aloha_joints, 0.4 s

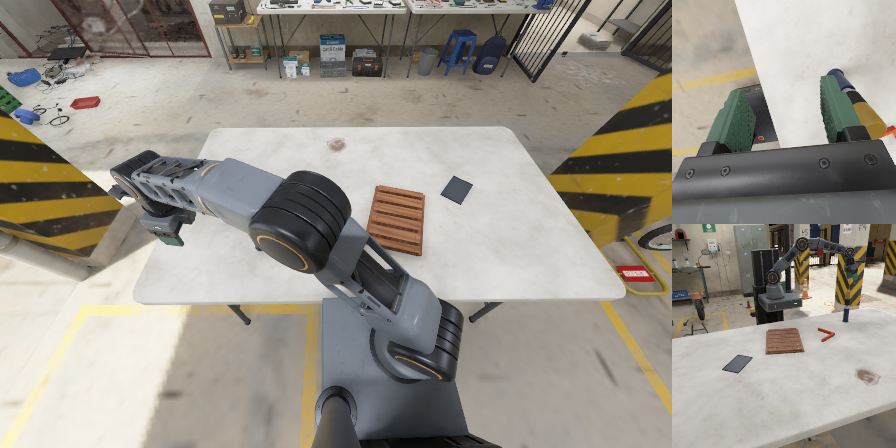R joints -63 39 68 7 60 153, 319 544 301, 2 25 -97, 100 -5 1, 62. Torso joints 518. Base. Camera 10 165 773, 55 -2 -83, -3 -100 0
[-1.099, 0.675, 1.182, 0.119, 1.044, 2.677, 0.66, 0.518, 0.000, 0.000, 0.000]

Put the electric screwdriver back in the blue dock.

[-1.263, 0.734, 1.080, 0.129, 1.084, 2.670, 0.66, 0.518, 0.000, 0.000, 0.000]
